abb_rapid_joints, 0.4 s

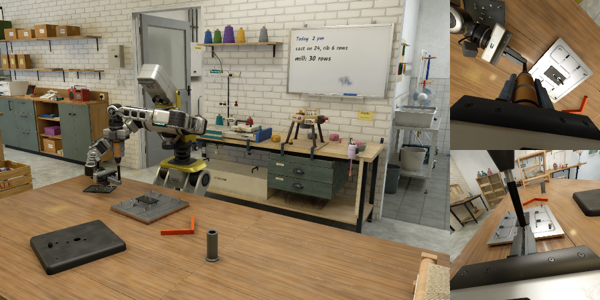R joints 50 32 -70 83 143 -42 89, 462 40 96, 1 99 -14, 100 -1 0, 3. L joints 106 19 -90 85 104 -96 87, 460 48 240, 0 0 -100, -36 93 0, 36. Torso joints 340. Base. Camera 1592 1381 666, -82 -52 -24, -54 84 0
T_ROB_R: MoveAbsJ [50.0,32.0,-69.9,83.4,142.9,-42.2,88.7], vmax, fine, tool0;
T_ROB_R: g_MoveTo 2.8;
T_ROB_L: MoveAbsJ [105.9,19.2,-90.3,84.7,104.3,-96.3,87.3], vmax, fine, tool0;
T_ROB_L: g_MoveTo 35.8;
Set_torso [340.3];
Set_base [0.0,0.0,0.0];

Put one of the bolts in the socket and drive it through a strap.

T_ROB_R: MoveAbsJ [50.0,32.0,-69.8,83.5,143.1,-42.2,88.6], vmax, fine, tool0;
T_ROB_R: g_MoveTo 0.0;
T_ROB_L: MoveAbsJ [105.5,19.3,-90.6,85.1,103.9,-95.8,87.4], vmax, fine, tool0;
T_ROB_L: g_MoveTo 0.0;
